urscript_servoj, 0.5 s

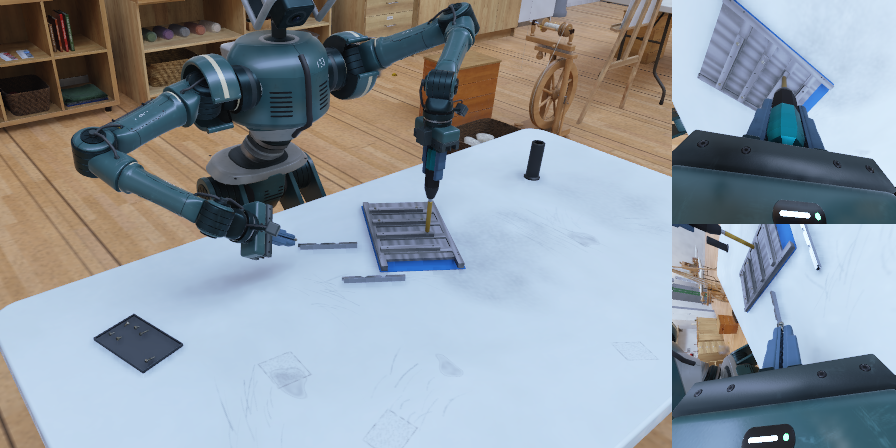R joints 63 75 -80 104 -41 60 -32, 393 -226 858, -4 83 -55, 59 -43 -69, 2. L joints 122 30 -120 98 -64 75 -42, 464 134 952, 1 1 -100, 99 -17 0, 33. Torso joints 314. Base. Camera 1356 -873 1575, -67 54 -50, 62 79 3
servoj([1.1044, 1.3165, -1.4025, 1.8160, -0.7202, 1.0483, -0.5572]) # right
rq_move(251) # right
servoj([2.1333, 0.5194, -2.0993, 1.7110, -1.1124, 1.3153, -0.7365]) # left
rq_move(177) # left
set_torso([0.314])
set_base([0.000, 0.000, 0.0000])

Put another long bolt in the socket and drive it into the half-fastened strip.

servoj([0.9742, 1.2333, -1.3352, 1.8442, -0.6085, 0.9352, -0.9792]) # right
rq_move(255) # right
servoj([2.1264, 0.5264, -2.1011, 1.7166, -1.1169, 1.3017, -0.7374]) # left
rq_move(254) # left
